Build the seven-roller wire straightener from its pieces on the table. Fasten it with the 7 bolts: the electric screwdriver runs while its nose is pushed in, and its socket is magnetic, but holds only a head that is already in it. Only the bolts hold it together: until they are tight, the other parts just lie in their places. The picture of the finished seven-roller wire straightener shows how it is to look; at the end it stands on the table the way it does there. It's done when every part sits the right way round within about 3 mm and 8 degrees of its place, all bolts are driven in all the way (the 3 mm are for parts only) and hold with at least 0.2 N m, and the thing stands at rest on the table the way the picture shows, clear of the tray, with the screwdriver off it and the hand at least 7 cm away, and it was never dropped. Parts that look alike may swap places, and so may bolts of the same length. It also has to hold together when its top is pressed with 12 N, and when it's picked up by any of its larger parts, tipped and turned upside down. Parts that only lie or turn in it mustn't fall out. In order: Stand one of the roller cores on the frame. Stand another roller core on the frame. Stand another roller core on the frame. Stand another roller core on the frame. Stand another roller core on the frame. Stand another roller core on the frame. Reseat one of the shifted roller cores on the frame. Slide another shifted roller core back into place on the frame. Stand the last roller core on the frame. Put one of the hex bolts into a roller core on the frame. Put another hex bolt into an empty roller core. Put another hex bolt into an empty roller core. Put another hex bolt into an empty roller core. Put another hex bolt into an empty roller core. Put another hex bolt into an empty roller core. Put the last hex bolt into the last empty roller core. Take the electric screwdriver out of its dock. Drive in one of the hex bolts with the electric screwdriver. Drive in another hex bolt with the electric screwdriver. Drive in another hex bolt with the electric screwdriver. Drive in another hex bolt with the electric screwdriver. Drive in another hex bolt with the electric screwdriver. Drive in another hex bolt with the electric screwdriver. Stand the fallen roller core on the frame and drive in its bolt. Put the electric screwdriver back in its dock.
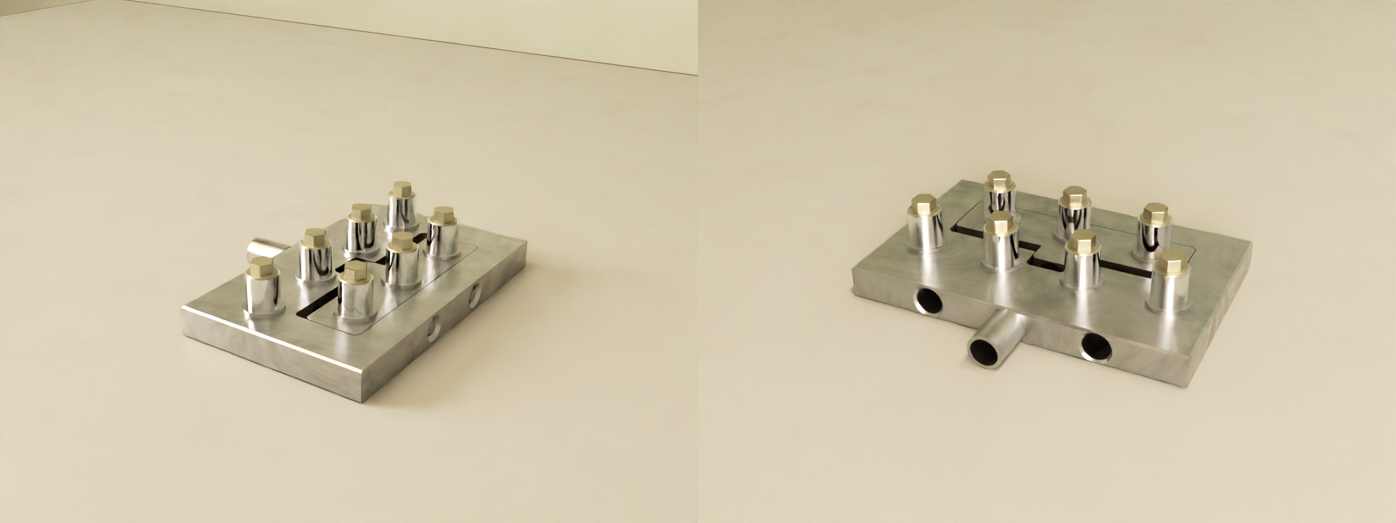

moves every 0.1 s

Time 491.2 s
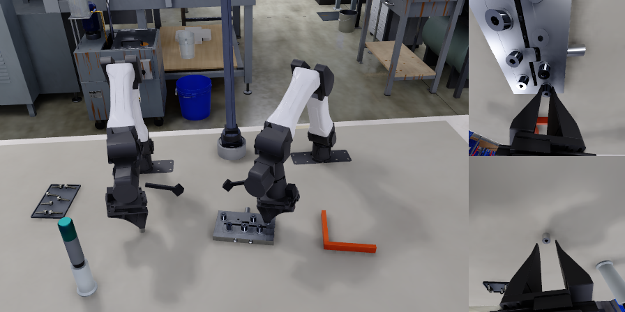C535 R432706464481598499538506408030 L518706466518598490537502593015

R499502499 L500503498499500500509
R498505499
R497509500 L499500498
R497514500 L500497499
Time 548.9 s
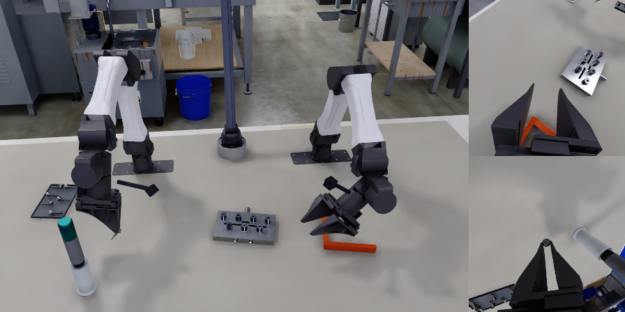C535 R424697447493596475518476404013 L541692443429565473465500594045

R582493509507496473500
R582493514509497473500
R581491517510497474500
R580490522512497475500
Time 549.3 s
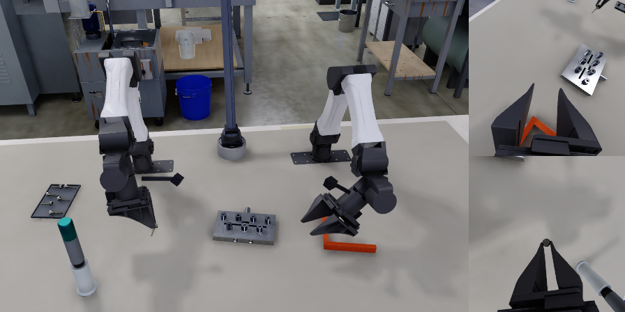C535 R447695450516597481519478404013 L541692443429565473465500594045

R578489526513497475500
R575489530515497476500
R572489534516497477500
R568490537517497479500
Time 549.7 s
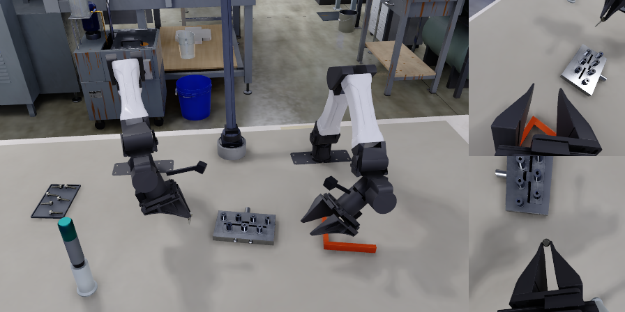C535 R469693458537593494521485403013 L541692443429565473465500594045

R564492538517498481500
R553497534516499484500
R542501526513500486500
R528505515
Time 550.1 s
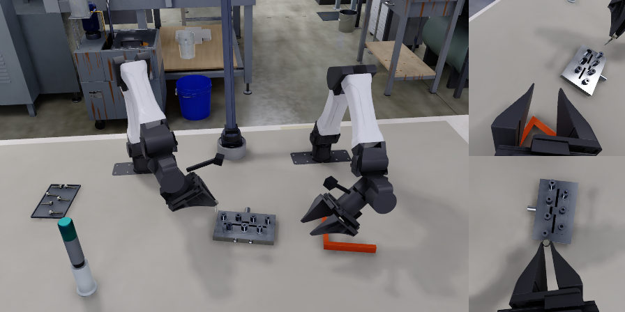C535 R483693469549587509524497403013 L541692443429565473465500594045

R518506507
R511504501
R506502498
hold
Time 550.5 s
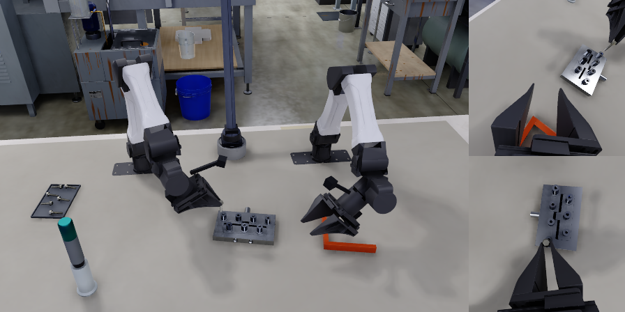C535 R486695470552585510523498403013 L541692443429565473465500594045

R503500498
hold
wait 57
R504500499
R505502499
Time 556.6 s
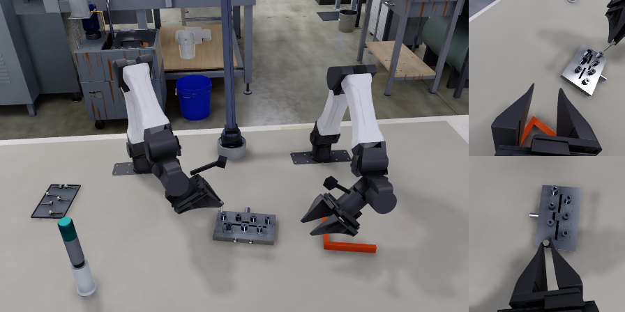C535 R486695470552585510523497403013 L541692443429565473465500594045

R506503499
R506503499
hold
R504502500
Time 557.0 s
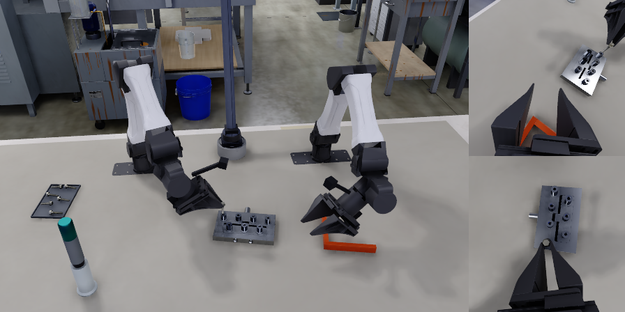C535 R487696470552585510523498403013 L541692443429565473465500594045

hold
hold
R502500499
hold
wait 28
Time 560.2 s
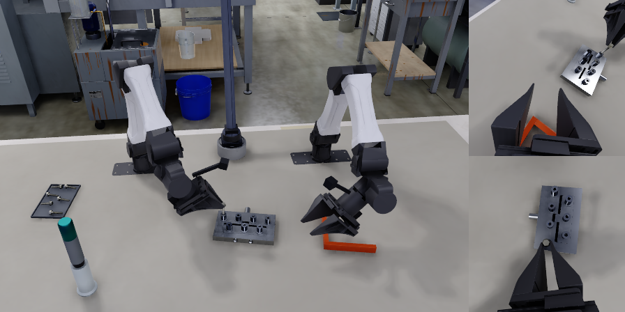C535 R488696470552585510523498403013 L541692443429565473465500594045

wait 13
R502500500
R502501500
R502502500
R502503500
hold
hold
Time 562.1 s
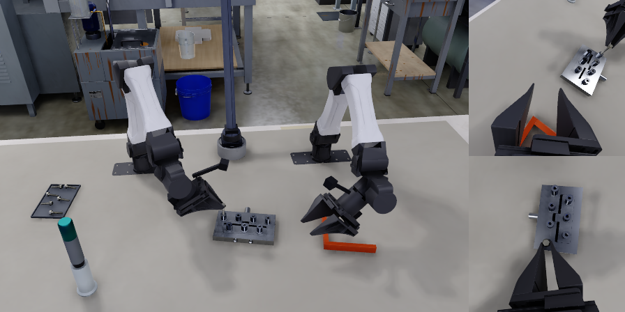C535 R488697470552585510523498403013 L541692443429565473465500594045

hold
R502500499
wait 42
R502501499
R502503499
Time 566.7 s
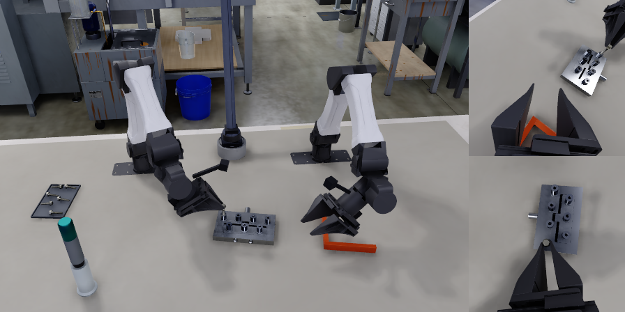C535 R488697470552585510523498403013 L541692443429565473465500594045

R502506499
R502508500
R502509499
R502509499
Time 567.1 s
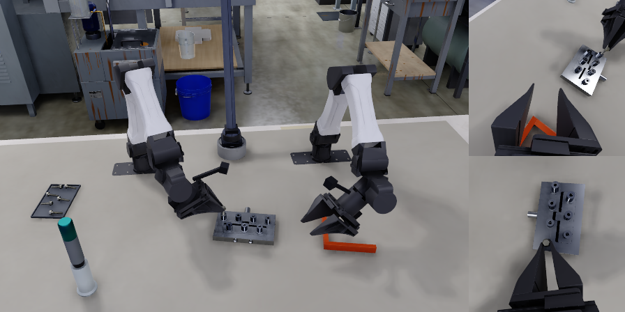C535 R488700470552585510523498403013 L541692443429565473465500594045

R503508499
R503507499
R503505499
R502504499
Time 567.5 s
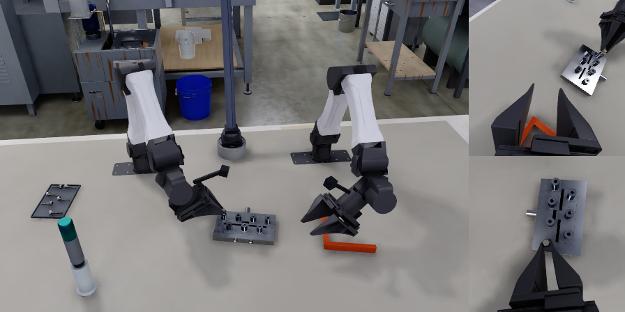C535 R488702470552585510523498403013 L541692443429565473465500594045

hold
hold
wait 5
R502500500501500499500
hold
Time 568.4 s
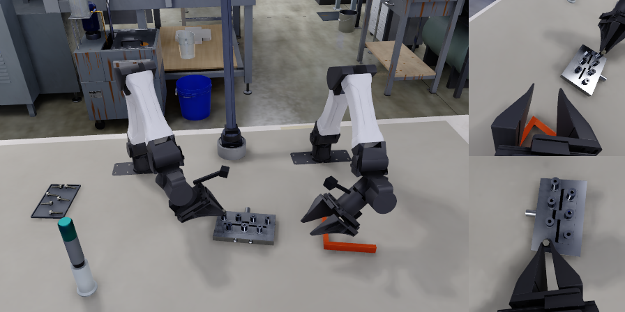C535 R488703470552585510523497403013 L541692443429565473465500594045

hold
hold
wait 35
R501499500500500499514
R501499500500500499507
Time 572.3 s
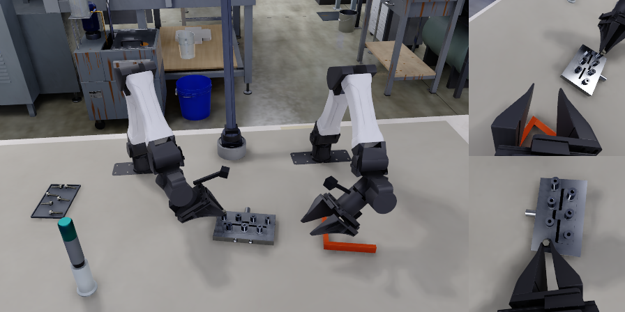C535 R488703470552585510523498403015 L541692443429565473465500594045

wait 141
R501498500
R501496500
R499494498
R493490494498501500500
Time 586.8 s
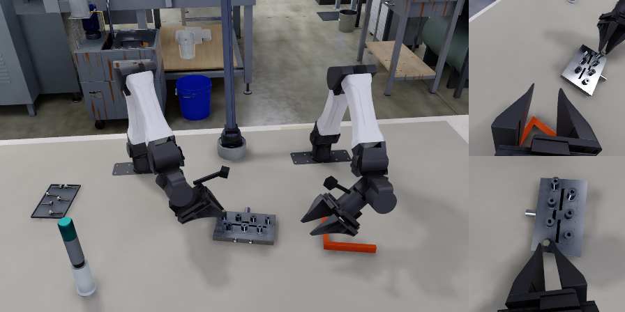C535 R488703470552585510522498403020 L541691443429565473465500594045

R482488489495501502500
R466489481492502505500
R450494475488503509500
R437499473486503512500
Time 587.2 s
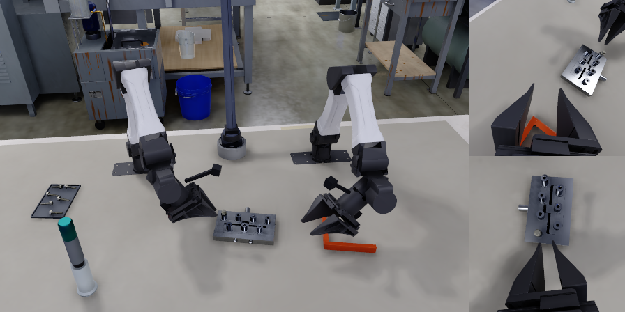C535 R481699464551586503518492402020 L541691443429565473465500594045

R429503474485503515500
R424505477485502517500
R422506482485502519500
R421505486486501521500
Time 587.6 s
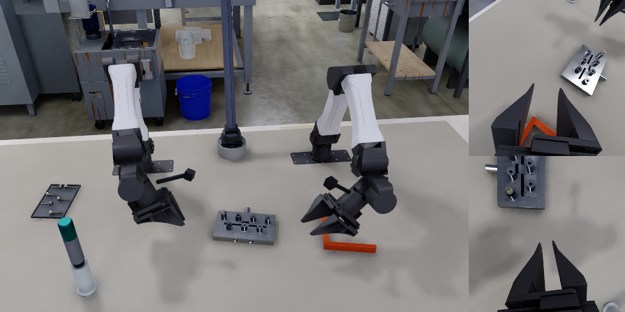C535 R460699456540591486513480403020 L541691443429565473465500594045

R420505491487501522500
R419505495489502523500
R419505500490502523500
R418504505492503524500
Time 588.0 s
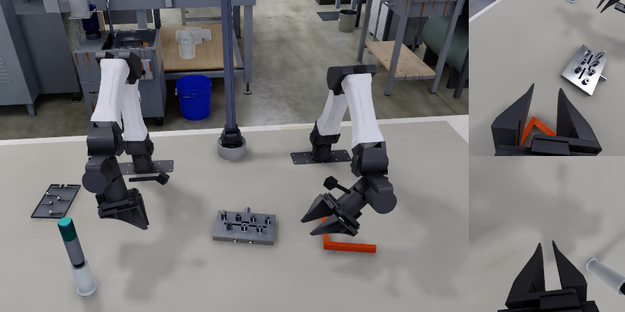C535 R436699453521594474512471405020 L541691443429565473465500594045

R419503509493503525506
R419502514494503526500
R420502519496503527500
R422501524498504527500
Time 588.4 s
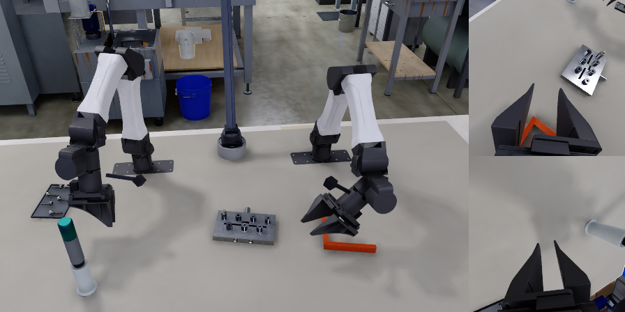C535 R413700457498595468512468406026 L541691443429565473465500594045

R424501529500504528496
R425500535502505528500
R427500540505506528500
R431499545507507528500
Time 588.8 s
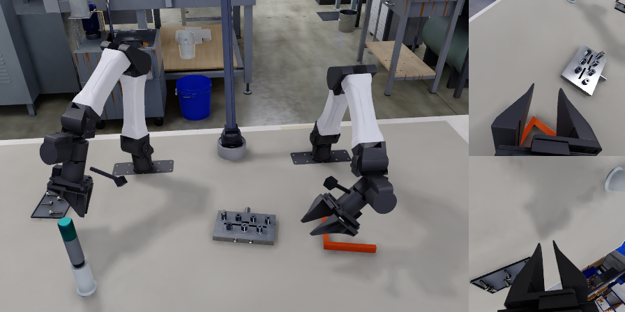C535 R392700467474592470511472405022 L541691443429565473465500594045

R436499550510508527500
R441498554512509527500
R445498558514510526500
R450497561515510525500
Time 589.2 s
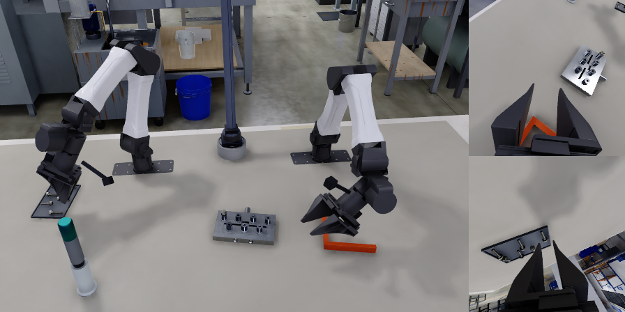C535 R376701483451585483506484402022 L541691443429565473465500594045

R456497562517511523500
R462497561518511521500
R469500556517510519500
R476505546515509515500
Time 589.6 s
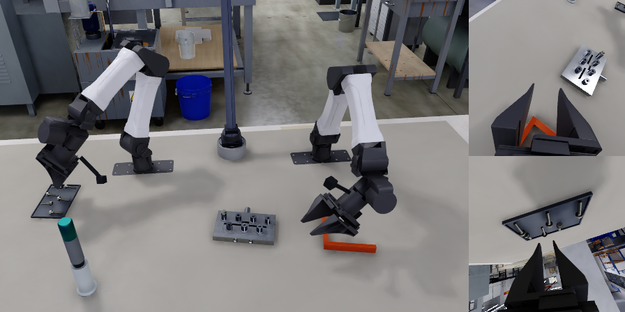C535 R366701501435576503495499400022 L541691443429565473465500594045

R482508533511506512500
R487508519507504509500
R490506508
R492503502
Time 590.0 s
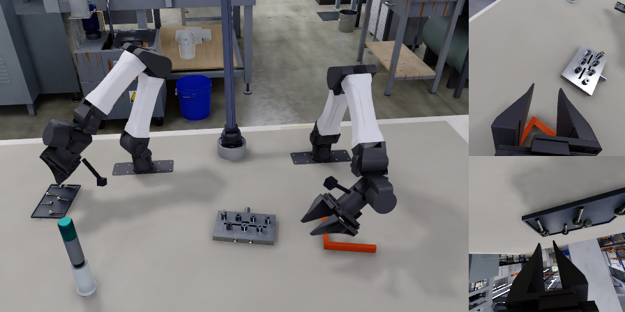C535 R363705510430570513490509401022 L541691443429565473465500594045

R493501499
hold
hold
hold
